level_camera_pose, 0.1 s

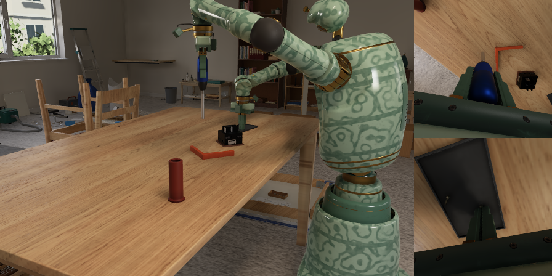R 173 412 1823, 0 100 0, 77 0 -63, 2. L -15 106 1278, -1 100 -1, -7 1 100, 34. Base. Camera 427, 0 25 97, 100 0 0
R543603706500600500577500437002 L496527569499600499493501600034 B500500500

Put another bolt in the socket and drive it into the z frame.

R543603706501600500577499437003 L496526569499600500493500600000
